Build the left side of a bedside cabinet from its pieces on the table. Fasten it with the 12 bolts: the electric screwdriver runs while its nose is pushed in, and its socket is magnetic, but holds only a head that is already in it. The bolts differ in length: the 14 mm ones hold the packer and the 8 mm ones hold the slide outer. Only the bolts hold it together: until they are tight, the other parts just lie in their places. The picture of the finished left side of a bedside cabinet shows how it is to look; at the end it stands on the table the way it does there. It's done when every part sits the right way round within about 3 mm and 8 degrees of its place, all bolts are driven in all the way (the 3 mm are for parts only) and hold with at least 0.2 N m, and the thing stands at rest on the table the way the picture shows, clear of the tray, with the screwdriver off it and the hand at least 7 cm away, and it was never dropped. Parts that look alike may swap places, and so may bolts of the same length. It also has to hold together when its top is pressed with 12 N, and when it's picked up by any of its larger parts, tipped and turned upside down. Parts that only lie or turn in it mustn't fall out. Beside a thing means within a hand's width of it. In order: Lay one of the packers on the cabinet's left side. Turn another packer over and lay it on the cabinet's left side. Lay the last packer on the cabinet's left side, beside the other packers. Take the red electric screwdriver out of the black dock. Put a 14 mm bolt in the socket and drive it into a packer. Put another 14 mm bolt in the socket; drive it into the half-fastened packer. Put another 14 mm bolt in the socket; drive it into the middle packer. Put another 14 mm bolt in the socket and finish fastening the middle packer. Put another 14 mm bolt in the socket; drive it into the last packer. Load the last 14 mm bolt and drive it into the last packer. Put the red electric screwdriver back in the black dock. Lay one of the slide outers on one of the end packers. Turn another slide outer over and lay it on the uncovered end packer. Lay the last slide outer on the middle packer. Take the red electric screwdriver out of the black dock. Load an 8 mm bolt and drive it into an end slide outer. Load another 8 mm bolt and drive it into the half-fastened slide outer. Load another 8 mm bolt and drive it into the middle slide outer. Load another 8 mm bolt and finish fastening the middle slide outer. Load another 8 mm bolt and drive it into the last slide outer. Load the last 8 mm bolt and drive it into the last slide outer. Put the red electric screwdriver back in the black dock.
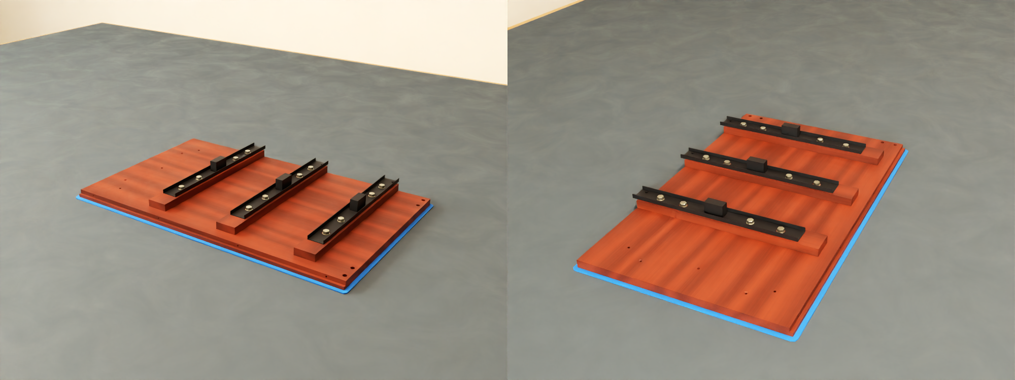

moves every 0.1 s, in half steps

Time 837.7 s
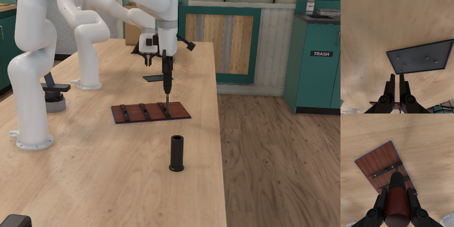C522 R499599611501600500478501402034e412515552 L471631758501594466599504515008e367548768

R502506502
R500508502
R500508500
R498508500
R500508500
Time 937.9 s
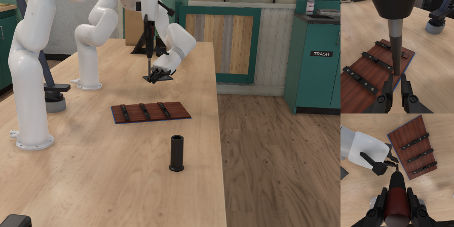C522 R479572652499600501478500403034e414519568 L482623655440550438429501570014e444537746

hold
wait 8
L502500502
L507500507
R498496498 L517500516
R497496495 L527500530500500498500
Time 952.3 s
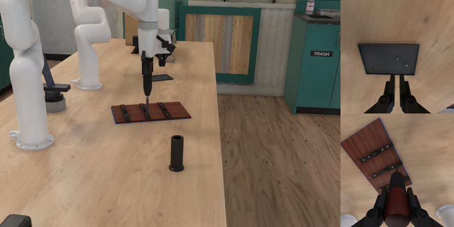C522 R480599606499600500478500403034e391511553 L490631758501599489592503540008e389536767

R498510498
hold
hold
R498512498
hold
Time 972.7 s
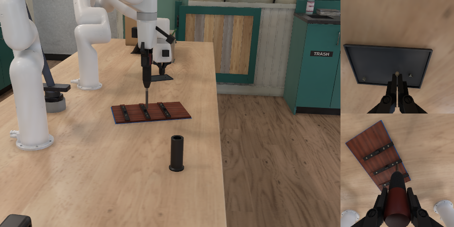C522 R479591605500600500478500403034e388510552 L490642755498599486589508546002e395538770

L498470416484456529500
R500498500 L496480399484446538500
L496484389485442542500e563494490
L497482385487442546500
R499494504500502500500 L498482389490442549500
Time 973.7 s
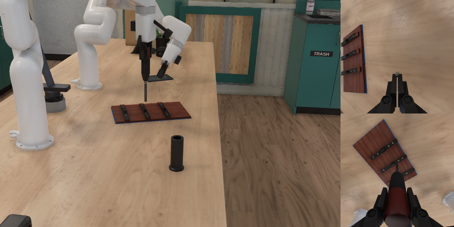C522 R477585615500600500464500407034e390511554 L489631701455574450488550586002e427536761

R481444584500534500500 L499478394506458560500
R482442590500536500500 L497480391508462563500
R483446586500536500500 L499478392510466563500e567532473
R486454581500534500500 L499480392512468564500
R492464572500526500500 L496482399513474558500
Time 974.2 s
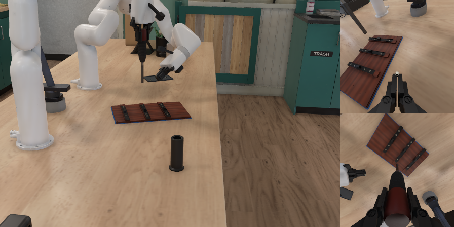C522 R472572637500600500437500422034e400513559 L489626673439549438439521577002e444543754

R504476562500520500500 L488486408511482547500e542522474
R515488548502512500500 L478492428506488530500
R523498537 L474494448503492515500
R522504525 L474498466
R515506515 L479500482
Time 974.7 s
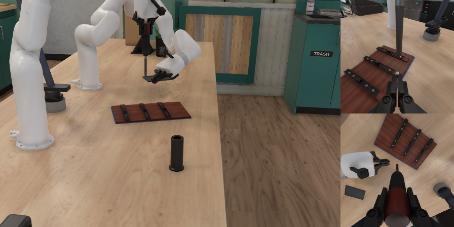C522 R476570648499600500430500429034e410517565 L484624656434537434429500571002e450546749

R509502508 L488500489
hold
L498500500500500500500
hold
hold
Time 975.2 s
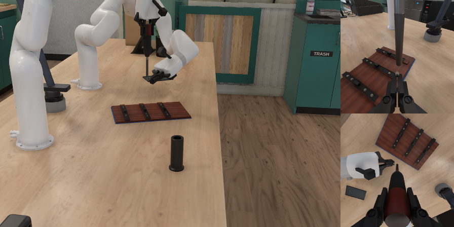C522 R477570650499600501430500429034e411518566 L482624654434537434429501571002e449545749

hold
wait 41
R502498500
R504498503
R509500504
R515502507
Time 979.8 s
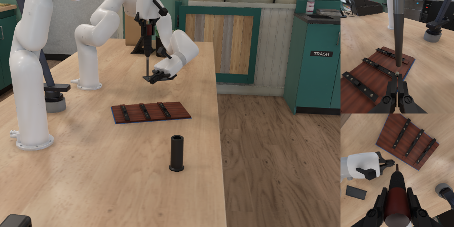C522 R477570650500600501430500429034e412518567 L482624654434537434429501571002e449545749

R515504507
R509504506
R503502505
R502504500 L502498502
R500502500
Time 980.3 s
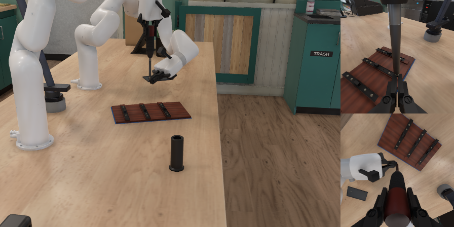C522 R480572651499600501430500429034e414519568 L482623654434537434429501571002e449545749

R500500500
R500502500
hold
hold
hold
R500500500
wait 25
R501500504
R501500506
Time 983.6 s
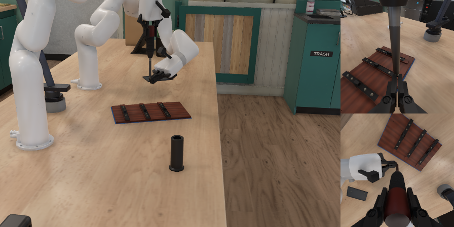C522 R480572651499600501430500429034e414520568 L482623655434537434429501571002e449545749

R500500502
R497500495
R501500496
R504500501 L500500500
R502502502498500500500 L500500500
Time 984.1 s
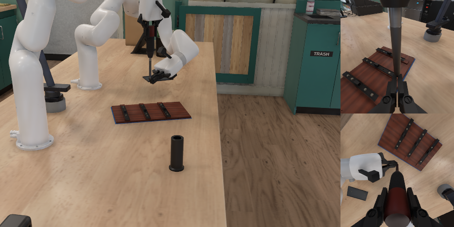C522 R480572652499600501430500429034e414520568 L482624655435537434429501571002e449545749

R496500501
R496500499
R500500500500498500500
R502500498500472500500
R502500498500444500500
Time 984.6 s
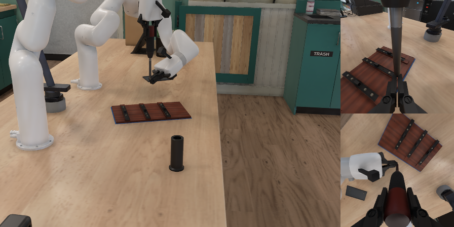C522 R480572652500600501435500424034e414520568 L482624654435537434429501571002e449545749

R500500500500426500500 L500498500500500502500
R500500500498426500500
R500500500498450500500
R500500500500480500500
hold
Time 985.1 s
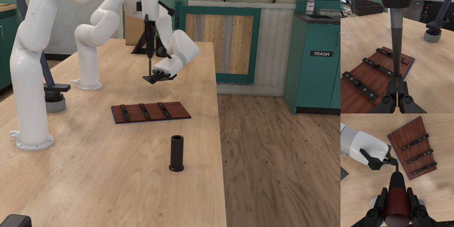C522 R480572652499600500478500403034e415520568 L482624654434537434429500571002e450545749

hold
hold
R500500500
hold
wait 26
R500500500500478500500
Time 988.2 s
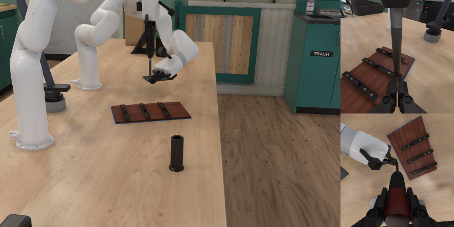C522 R480572652499600501478500403034e415520568 L482624654434537434429500571002e450545749

R500500500500448500500
R502500500500428500500
R502498500500422500500
R502498500500444500500
hold
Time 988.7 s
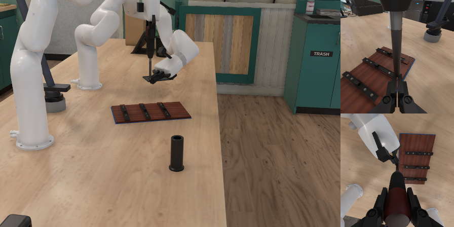C522 R480573652499600500531501405034e416520567 L482623654434536434429500571002e450545749

hold
hold
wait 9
R500498500498498498500
hold
hold
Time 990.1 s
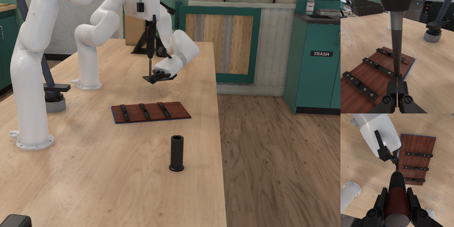C522 R480573652500600500533500406034e417520567 L482623654434536434429500571002e450545749

hold
hold
R500498498
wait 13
R500494498
hold
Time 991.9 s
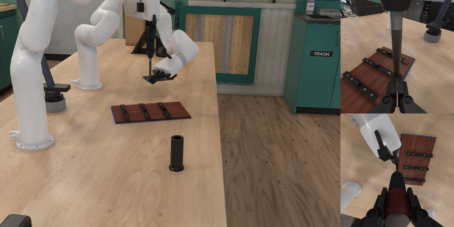C522 R480572652499600500533500406034e416520567 L482623654434536434429500571002e450545749

hold
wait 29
R500498500
L498502500500500498514
R500500500 L498502500500500498508
hold
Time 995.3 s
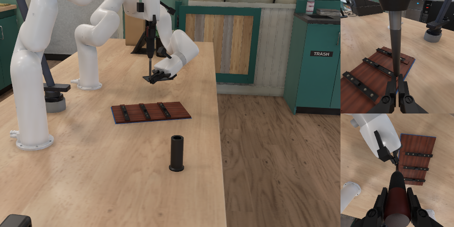C522 R480572651500600500533500406034e416520567 L482623654435537434429500570009e449545749

hold
L502500500
R500498500
R500498500
hold
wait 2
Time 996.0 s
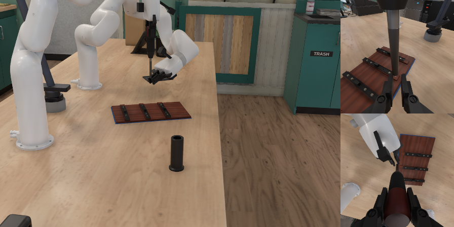C522 R480573651500600500533500406034e416520567 L482624654435537434429501571014e449545749

hold
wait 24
L503500505
R498496498 L510498512
R496496497 L523498527502500500500
R497494495 L534498542505498503497e503510507
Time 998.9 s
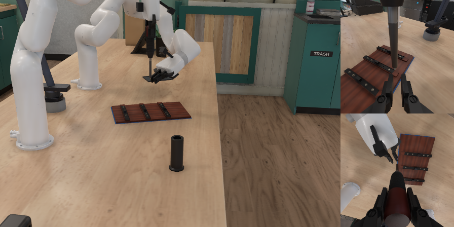C522 R480572651500600500533500406034e416520567 L486623658435537434429500570014e449545749

R495496495 L537502558515496505500
R493496493 L533506570529492510500
R491500486 L526506585546486513500
R491508476 L516508595560480516500e472450476
R490524457 L510508604568476516500
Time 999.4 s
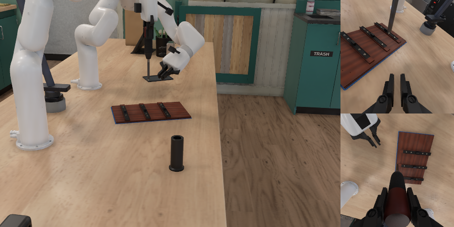C522 R478573647500600500533500406034e413518564 L492625679438553443423469555011e446539747

R488542438 L505510605571472514500
R487552424 L503510607571466512500
R487556424 L502510602567464509500e462454466
R487556434 L505510605568460506500
R489550451 L506508601567458503500
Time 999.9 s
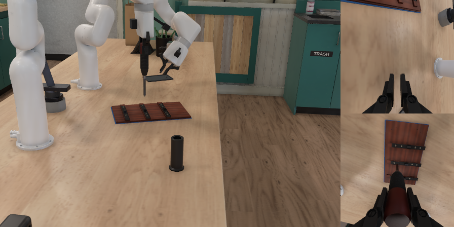C522 R474588630500600500533500406034e398512557 L493627706447577464418443499011e436526738

R493534472 L507510606566456499500
R499520485 L507512609562454496500
R499508496 L509508608561450492500
R500502500 L509506608559448489500e469478480
L509506606556448485500
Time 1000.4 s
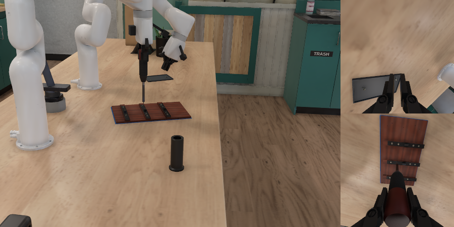C522 R474592627500600500533500406034e396512556 L496630734461592489431463438011e428519730

L509508606553446482500
L509506598549450479500
L506506583541456480500
R500498500 L506502560530466484500
L504502542519478487500
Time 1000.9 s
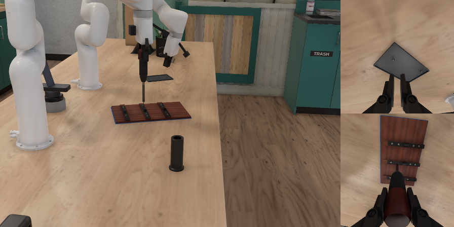C522 R474592627500600500533500406034e396512556 L497630756476597510459499409011e424516727

L503502517509492494500
hold
hold
L500502498500500500500
hold
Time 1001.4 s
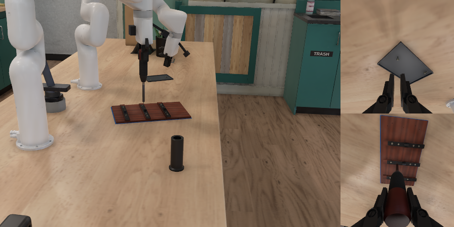C522 R474592627500600500533500406034e396512556 L497631757477597512462503408011e423516727

hold
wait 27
R500502500
R498506502
R498510502
R498510502
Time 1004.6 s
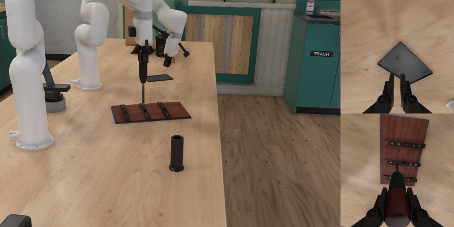C522 R474594627500600500533500406034e396512556 L497631757477597512462503408011e423516727

R500510500
R500510500
R500508500
R500508500
R500508500
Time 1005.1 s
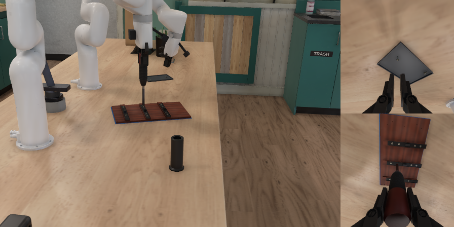C522 R474597627500600500533500406034e397512557 L497631757477597512462503408011e423516727

R498510500
R500506502
R500504502
R500498500
hold
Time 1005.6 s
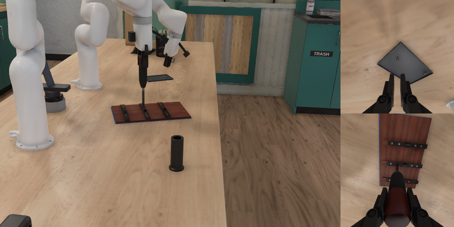C522 R474598627500600500533500406034e397512557 L497631757477597512462503408011e423516727

hold
hold
hold
hold
hold
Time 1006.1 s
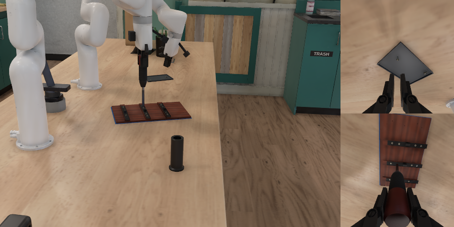C522 R474598627500600500533500406034e397512557 L497631757477597512462503408011e423516727

hold
hold
hold
hold
hold
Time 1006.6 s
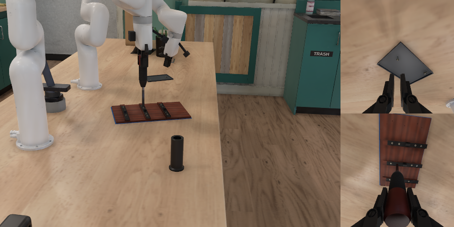C522 R474598627500600500533500406034e397512557 L497631757477597512462503408011e423516727

hold
hold
hold
hold
hold
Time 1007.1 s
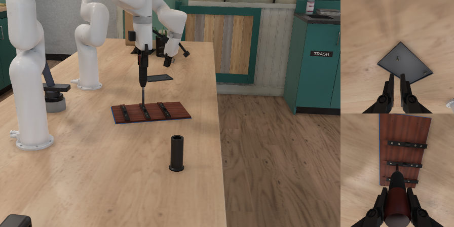C522 R474598627500600500533500406034e397512557 L497631757477597512462503408011e423516727

hold
hold
hold
hold
R502498500
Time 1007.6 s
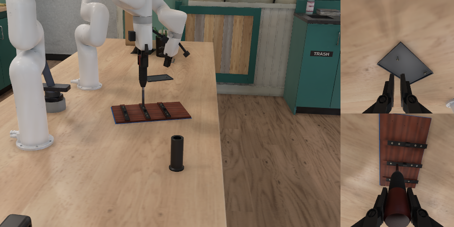C522 R474598627500600500533500406034e397512557 L497631757477597512462503408011e423516727

R504498501
hold
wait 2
R498498500
hold
hold
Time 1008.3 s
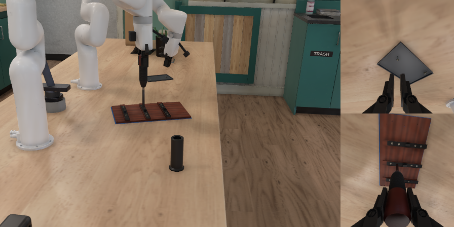C522 R474598627500600500533500406034e398512557 L497631757477597512462503408011e423516727

R500498500
R500500500
R500502500
hold
R500502500
R500502500
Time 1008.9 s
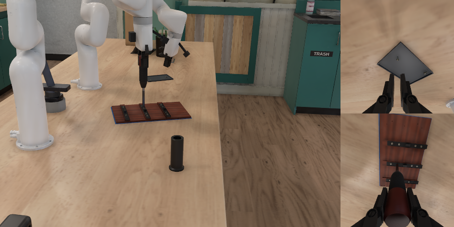C522 R474599627500600500533500406034e398512557 L497631757477597512462503408011e423516727

hold
hold
hold
R500498500
hold
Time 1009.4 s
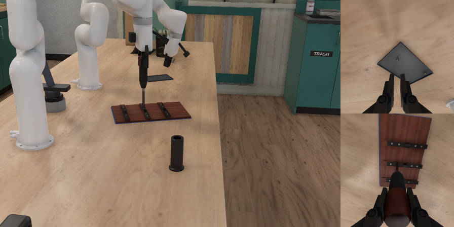C522 R474599627500600500533500406034e398512557 L497631757477597512462503408011e423516727

hold
hold
hold
hold
hold
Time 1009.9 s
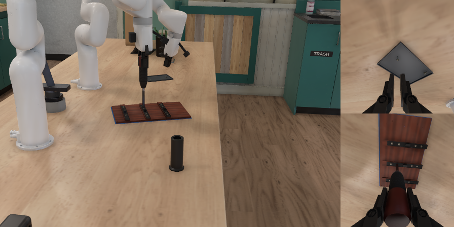C522 R474599627500600500533500406034e398512557 L497631757477597512462503408011e423516727

hold
hold
hold
hold
hold
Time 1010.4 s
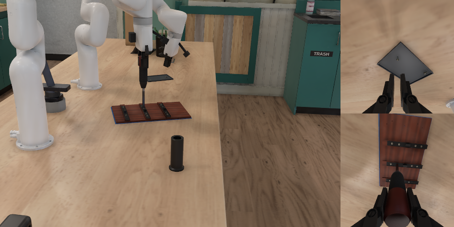C522 R474599627500600500533500406034e398512557 L497631757477597512462503408011e423516727

hold
hold
hold
hold
hold
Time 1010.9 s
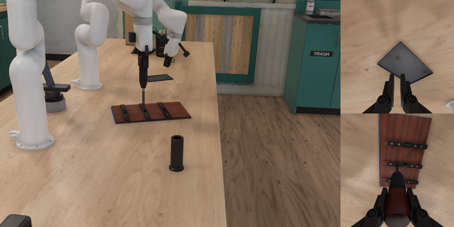C522 R474599627500600500533500406034e398512557 L497631757477597512462503408011e423516727

hold
hold
hold
R497500504
R497500505
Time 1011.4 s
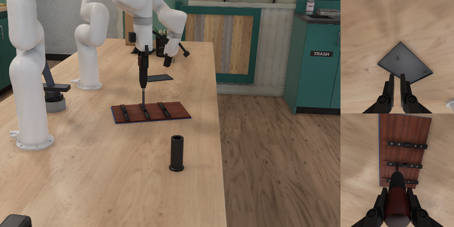C522 R474599628500600499533499406034e398512557 L497631757477597512462503408011e423516727

R497500505502500502500
hold
R500500500
R500500500
hold
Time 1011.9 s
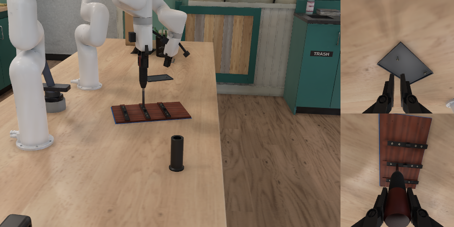C522 R474599628500600499533499406034e398512557 L497631757477597512462503408011e423516727

hold
hold
hold
hold
hold
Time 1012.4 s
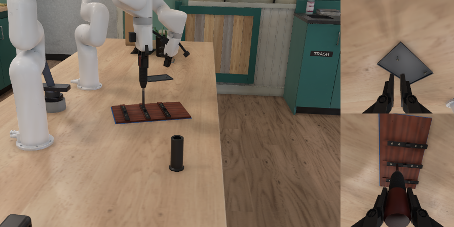C522 R474599628500600499533499406034e398512557 L497631757477597512462503408011e423516727

hold
hold
hold
hold
hold
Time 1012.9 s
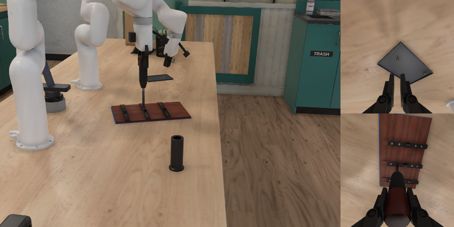C522 R474599628500600499533499406034e398512557 L497631757477597512462503408011e423516727

hold
hold
hold
hold
hold
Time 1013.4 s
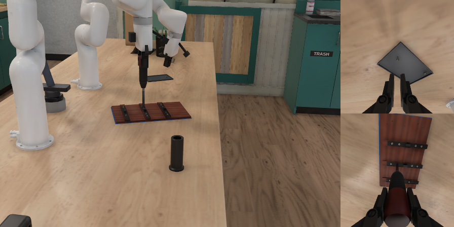C522 R474599628500600499533499406034e398512557 L497631757477597512462503408011e423516727

hold
hold
hold
R500500498
R504500493
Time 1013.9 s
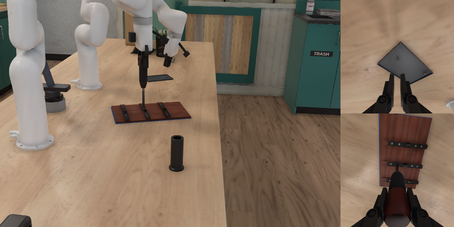C522 R474599628500600500533500406034e398512557 L497631757477597512462503408011e423516727

hold
R503500495
R498500502498500500500
R496500509
R496500509
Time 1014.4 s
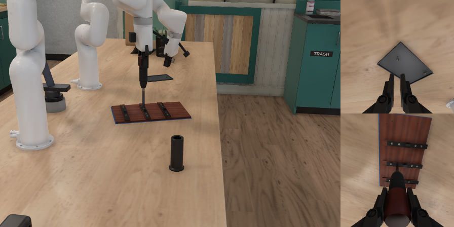C522 R474599628500600499533499406034e398512557 L497631757477597512462503408011e423516727

hold
R500500498
R505500493
R506500491
hold
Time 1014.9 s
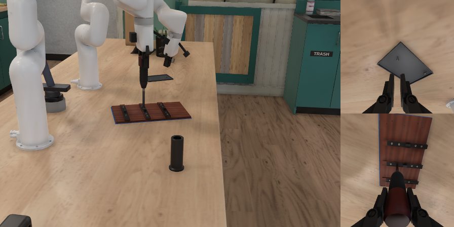C522 R475599627499600501533501406034e398512557 L497631757477597512462503408011e423516727

hold
R500500502
hold
hold
hold
